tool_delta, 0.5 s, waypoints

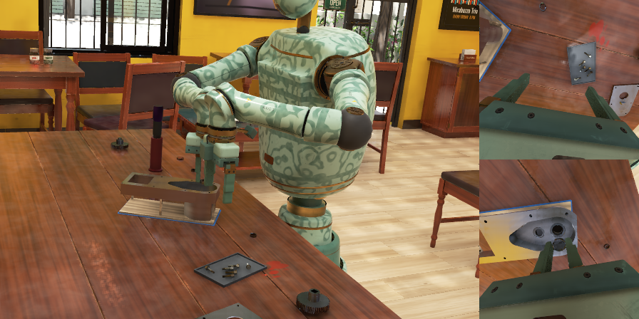R -51 546 1626, 0 100 0, 100 0 -2, 25. L -12 491 1387, 0 100 0, 40 0 -92, 110. Base. Camera 1423, 2 29 96, 100 -8 0

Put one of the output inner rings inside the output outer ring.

R512500514501493500491 L500500500
